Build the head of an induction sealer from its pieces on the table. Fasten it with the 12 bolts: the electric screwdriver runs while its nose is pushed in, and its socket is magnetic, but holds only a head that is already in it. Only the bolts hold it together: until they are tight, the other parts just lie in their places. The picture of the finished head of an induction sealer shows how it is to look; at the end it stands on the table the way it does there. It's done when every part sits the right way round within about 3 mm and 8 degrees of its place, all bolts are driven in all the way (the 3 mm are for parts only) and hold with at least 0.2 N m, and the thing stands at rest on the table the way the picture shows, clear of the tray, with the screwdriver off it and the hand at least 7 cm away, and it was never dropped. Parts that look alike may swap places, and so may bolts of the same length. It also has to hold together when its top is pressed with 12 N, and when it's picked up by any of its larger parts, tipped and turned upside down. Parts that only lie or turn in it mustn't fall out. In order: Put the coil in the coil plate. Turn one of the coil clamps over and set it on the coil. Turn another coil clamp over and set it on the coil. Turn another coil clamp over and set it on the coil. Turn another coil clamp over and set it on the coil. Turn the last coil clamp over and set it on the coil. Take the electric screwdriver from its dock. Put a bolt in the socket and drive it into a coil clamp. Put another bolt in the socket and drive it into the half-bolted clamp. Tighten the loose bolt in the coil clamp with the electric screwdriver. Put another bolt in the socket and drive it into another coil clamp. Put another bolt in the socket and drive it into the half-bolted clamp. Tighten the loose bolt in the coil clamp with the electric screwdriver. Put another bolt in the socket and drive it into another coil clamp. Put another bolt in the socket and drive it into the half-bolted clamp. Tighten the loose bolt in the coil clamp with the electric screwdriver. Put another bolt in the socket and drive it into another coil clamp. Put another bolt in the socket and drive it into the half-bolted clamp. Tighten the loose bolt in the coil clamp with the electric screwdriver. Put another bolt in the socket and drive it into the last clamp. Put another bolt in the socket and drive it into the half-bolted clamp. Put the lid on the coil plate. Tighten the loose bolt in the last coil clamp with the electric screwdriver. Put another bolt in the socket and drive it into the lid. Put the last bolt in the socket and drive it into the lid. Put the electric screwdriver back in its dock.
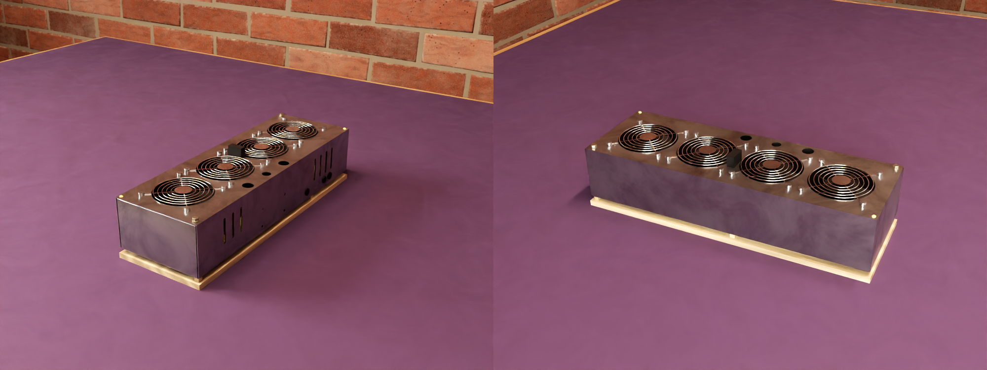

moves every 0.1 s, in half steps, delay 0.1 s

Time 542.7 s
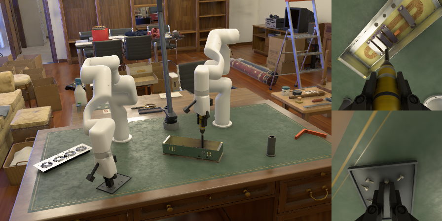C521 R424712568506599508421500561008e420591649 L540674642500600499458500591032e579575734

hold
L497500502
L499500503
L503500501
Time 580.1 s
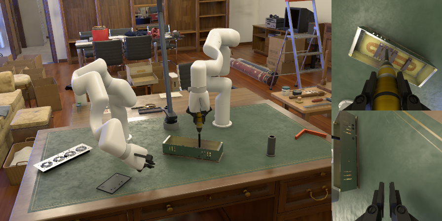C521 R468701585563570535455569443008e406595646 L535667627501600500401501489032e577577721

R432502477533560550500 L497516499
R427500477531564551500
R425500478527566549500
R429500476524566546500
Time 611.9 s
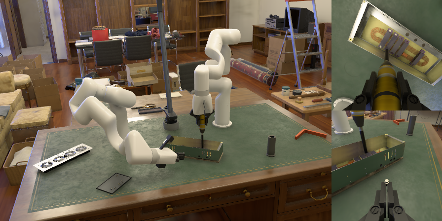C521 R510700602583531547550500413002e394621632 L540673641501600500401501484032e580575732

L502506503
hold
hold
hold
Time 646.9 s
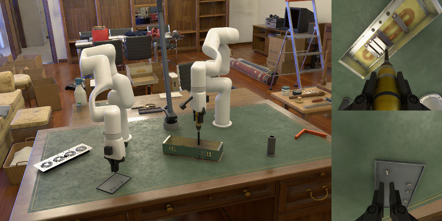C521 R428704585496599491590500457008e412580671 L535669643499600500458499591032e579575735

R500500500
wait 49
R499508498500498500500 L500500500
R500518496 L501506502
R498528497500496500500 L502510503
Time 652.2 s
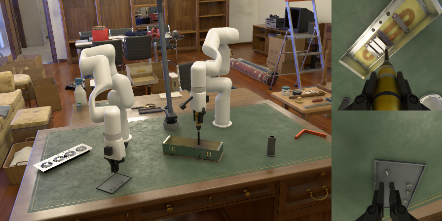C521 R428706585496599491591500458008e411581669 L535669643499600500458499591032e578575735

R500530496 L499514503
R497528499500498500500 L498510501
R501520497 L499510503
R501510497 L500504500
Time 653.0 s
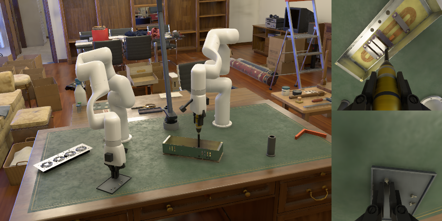C521 R428712584496599491591500460008e408584664 L535672643499600500458499591032e578575734

R499502498 L499498503
hold
R500502500 L498500501
L500502500
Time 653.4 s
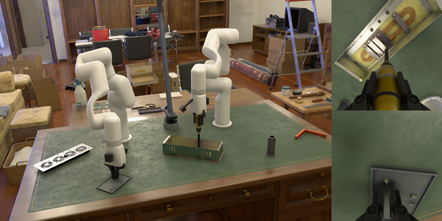C521 R428712584496599491591500459008e408584664 L535673644499600500458499591032e578575735

L498502501
hold
L496498500
L497500499
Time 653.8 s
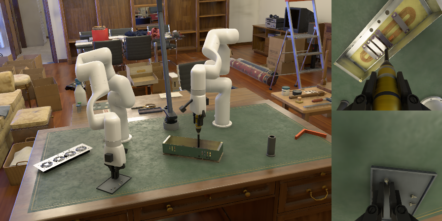C521 R428712584496599491591500459008e408584664 L535673644499600500458499591032e578575734

L498502501
L503502501
L503502501
L501500497
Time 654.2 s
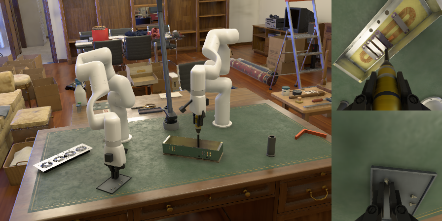C521 R428712584496599491591500459008e408584664 L535674644499600500458499591032e578575734

hold
L499500498
L499500503
hold
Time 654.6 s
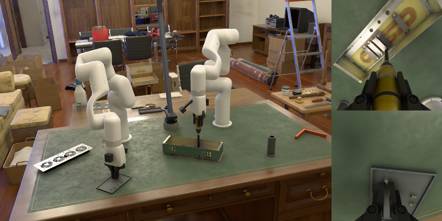C521 R428712584496599491591500459008e408584664 L535674644499600500458499591032e578575734

L501498502
L502498499
L501500497
L499500498
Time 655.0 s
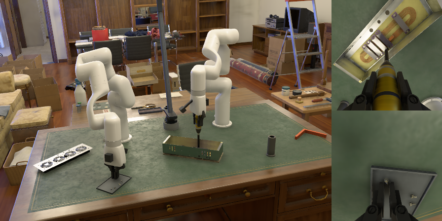C521 R428712584496599491591500459008e408584664 L535674644499600500458499591032e578575734

L498498501
L499498503
L502498503
hold
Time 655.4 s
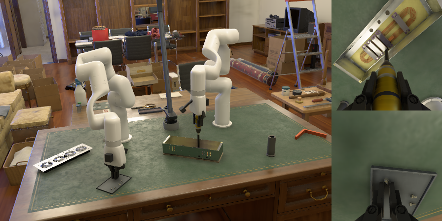C521 R428712584496599491591500459008e408584664 L535674644499600500458500591032e578575734

L502500499
L499500498
hold
hold
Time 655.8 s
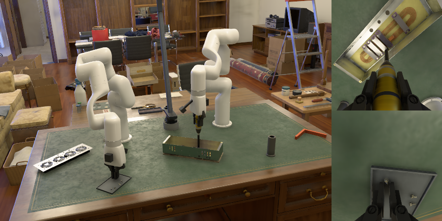C521 R428712584496599491591500459008e408584664 L535674644499600500458499591032e578575734

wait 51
L500502500
R501500502 L501504502
L501508502
R502502503 L502510503
L501512502
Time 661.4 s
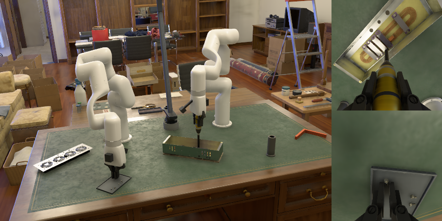C521 R428712584496599491591500459008e408584664 L535674644499600500458499591032e578575734

L502512503
R501504502
L502510503
hold
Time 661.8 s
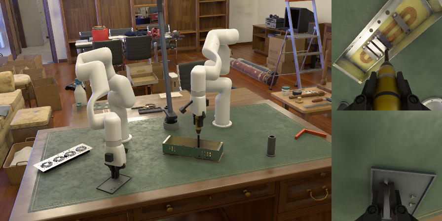C521 R428712584496599490591500459008e408583664 L535675644499600500458499591032e578575734

L502512503
L502512503502500499500
hold
hold
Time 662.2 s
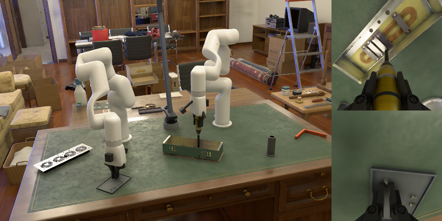C521 R428712584496599491591500459008e408584664 L535675644499600500458499591032e578575733

L502510503
L502508503
L502504503
L501500502
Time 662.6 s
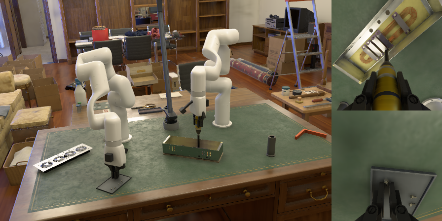C521 R428712584496599491591500459008e408584664 L535675644499600500458499591032e578575734

L500500500
L500500500
hold
hold
hold
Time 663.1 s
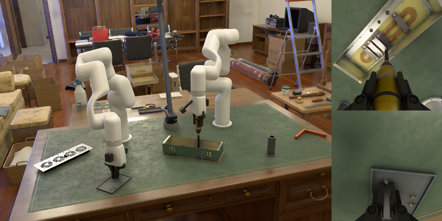C521 R428712584496599491591500459008e408584664 L535674644499600500458499591032e578575734

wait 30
R499504503500500500495
L498498501502494499500
L497494499502490499500
L496492497500492500500
R501498502 L498490497
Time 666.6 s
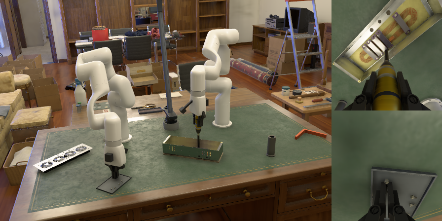C521 R428712585496599490591500459002e408583664 L535674644499600500454500589032e578575733

hold
R500504500
R499504498
hold
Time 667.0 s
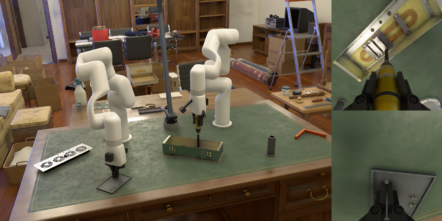C521 R428712585496599490591500459002e408583664 L534673643499600501454499589032e578575733

hold
hold
hold
hold
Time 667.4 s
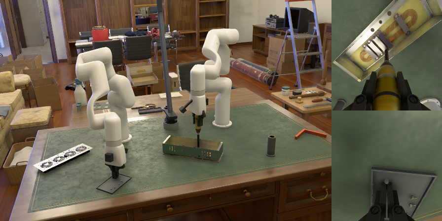C521 R428712585496599491591500459002e408583664 L534673643499600501454499589032e578575733

hold
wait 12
R503496501 L500490500
R503484501501500497500 L499478498
R517466502503504494500 L499456498
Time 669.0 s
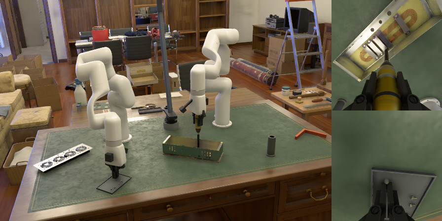C521 R429711585496600491591500460002e408583665 L534671643499600500454499589032e578575734

R539454503511510482500 L498434501
R572458510518514471500 L493420492
R586468514525520463500 L485424474
R605480519533522456500 L474438450
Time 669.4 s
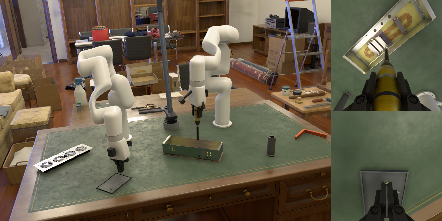C521 R441703587513599501586489450002e408582668 L533657641499600500454500589032e579575736

R608490520536522454500 L462458428500502500500
R609496519539522455500 L451476413500504500500
R608496520540522457500 L449490409500504500500
R607496518541522459500 L450494407500504500500
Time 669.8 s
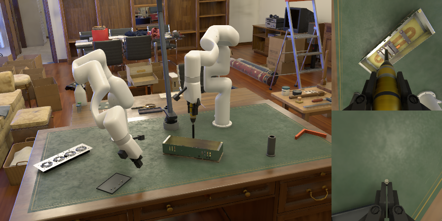C521 R463702591544587521572480433002e399589658 L524651625499600500456499590032e576577718

R608498520544520459500 L450496407498504501500
R610498521545516458500 L453498412498504501500
R608496520546516460500 L457504428
R607496518547514462500 L469510449
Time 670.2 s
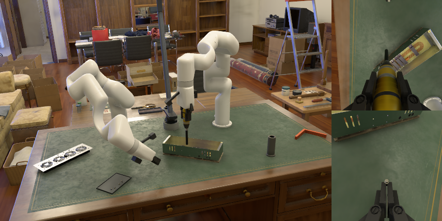C521 R484701595569562538558486419002e392604644 L515652608499600501458499591032e571585698

R607496518547512465500 L482512469
R598500518541510470500 L491510484498502501500
R582500520530506476500
R560498517517504486500
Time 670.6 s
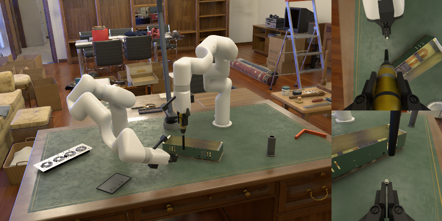C521 R504700599581534547551498414002e392620633 L512654603499600500459500591032e569588694

R539498517 L500496500
R526496513
hold
R501500502
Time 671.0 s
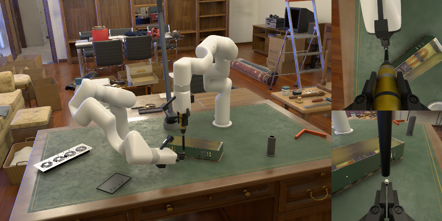C521 R510700601583530547550500413002e393623632 L512654603499600500459500591032e569588694

hold
hold
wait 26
L502502499
L504512500
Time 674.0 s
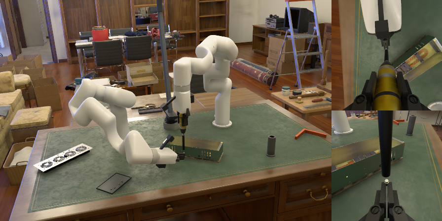C521 R510700602583531547550500413002e393622632 L512654603499600500459500591032e569588694

L504518500
L503516501
L498508501
L498506501
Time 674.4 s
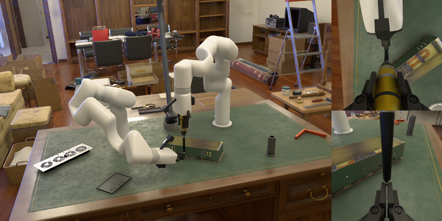C521 R510700602583531547550500413002e393622632 L513657603499600500459500591032e569587694

hold
L499502498
hold
L500500500
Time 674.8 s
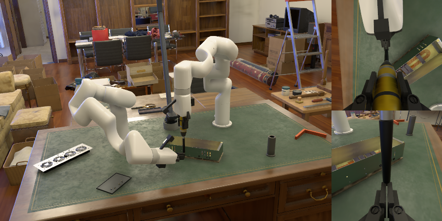C521 R510700602583531547550500413002e393622632 L513658603499600500459500591032e569588694

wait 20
L500500500500498500500
L500500500500482500500
L500500500500464500500
L500500500500448500500
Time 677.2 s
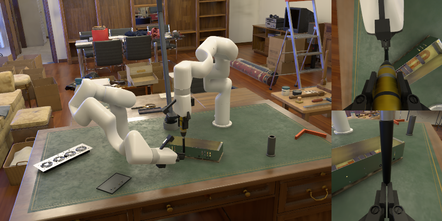C521 R510700602583531547550500413002e393622632 L513658603499600500452500587032e569588694

L500500500500440500500
L500500500500434500500
L500500500500434500500
L500502500500468500500
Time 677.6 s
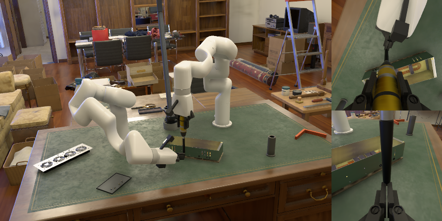C521 R510700602583531547550500413002e393622632 L513658603499600499419500559032e568587695

L500502500500504500500
L502502499500492500500
L502500499500454500500
L502500499500430500500
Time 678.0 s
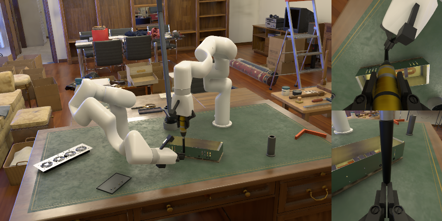C521 R510700601583531547550500413002e393622632 L513658603499600499412499547032e568587695

L500500500500424500500
L500500500500422500500
L502500499500424500500
L500498500500460500500
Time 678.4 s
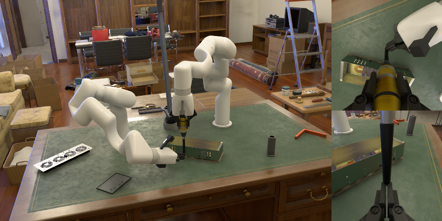C521 R510700602583531547550500413002e393622632 L513659603499600499400499495032e567587696

L500500500500502500500
L500498500
hold
L500496500
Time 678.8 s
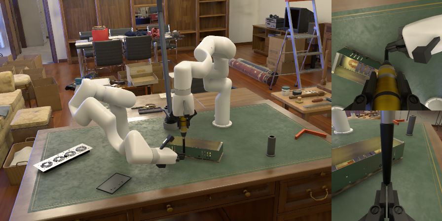C521 R510700602583531547550500413002e393622632 L513659603499600499401499489032e567587696

hold
hold
hold
hold
hold
hold
hold
hold
hold
hold
hold
L500496500
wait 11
L500496500
hold
L500500500
hold
R500500500500500500510
R501500502
hold
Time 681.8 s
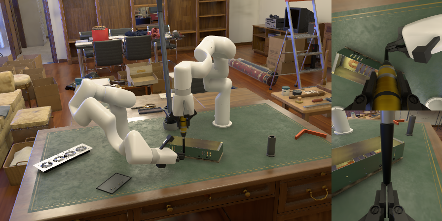C521 R510700601583530547550500413009e393622632 L513659603499600499401499489032e567587696

hold
hold
hold
hold
hold
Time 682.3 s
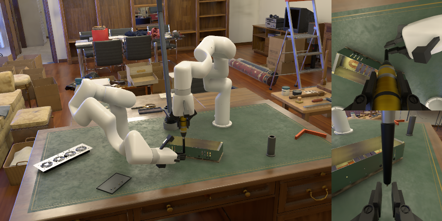C521 R510700602583530547550500413016e393622632 L513659603499600499401499489032e567587696

hold
hold
hold
hold
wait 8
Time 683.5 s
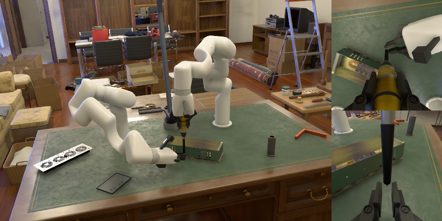C521 R510700602583530547550500413016e393622632 L513659603499600499401499489032e567587696

hold
hold
hold
hold
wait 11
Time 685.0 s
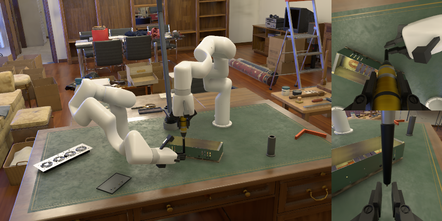C521 R510700602583530547550500413016e393622632 L513659603499600499401499489032e567587696

hold
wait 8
R493500495 L500492500
R480502488 L501482502
R465502478 L504476507
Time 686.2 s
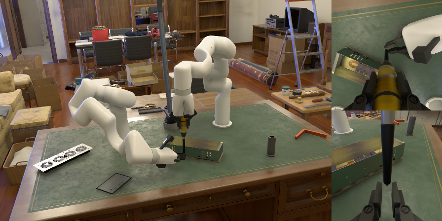C521 R509700601583530547550500413016e393622632 L513658603499600499401499489032e567587696

R458502475 L511480519
R462498478504502503500 L523490540
R473494485507504508500 L538496559
R482492492516508516495 L547500572
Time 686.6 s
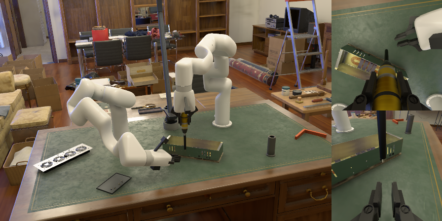C521 R501700597583531547549502413016e390621634 L516655609499600499401499489032e570582704

R478496494527514528500 L554504580
R469504490540522539500 L550514577502498499500
R466500489548528549505 L546526570
R464500488551532554500 L531542547
